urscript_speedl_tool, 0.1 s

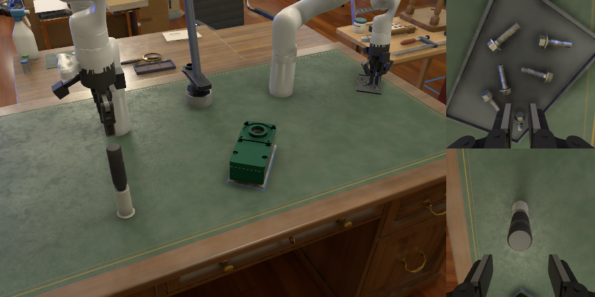R -267 527 805, 0 100 0, -40 0 91, 54. L 617 792 1520, 4 98 -17, 97 0 23, 15. Camera 829, 0 60 80, 100 0 0

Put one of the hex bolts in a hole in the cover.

speedl(in_tool([0.001, 0.000, 0.000, 0.00, 0.00, 0.00]), a=5) # right
rq_move(93) # right
speedl(in_tool([0.004, 0.006, 0.015, 0.00, 0.00, 0.00]), a=5) # left
rq_move(210) # left
